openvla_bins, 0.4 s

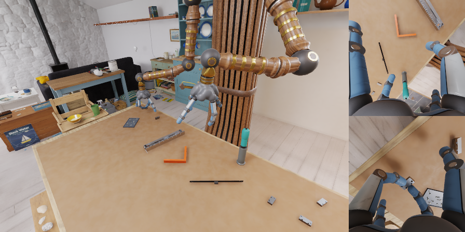R -265 -76 1567, 8 87 48, -58 43 -69, 13, tips 0 -15 163, 116 0 177, 0 17 163, -117 0 177. L 135 -8 868, -5 81 58, -57 -50 65, 130, tips 0 80 184, 139 0 164, 0 -69 186, -139 0 164. Base. Camera 737, -7 -87 -49

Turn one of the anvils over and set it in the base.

147 126 62 105 194 121 0 128 128 128 128 128 128 128 128 128 128 128 128 107 132 147 157 146 196 167 128 130 124 136 128 121 128 113 124 120 128 121 128 128 128
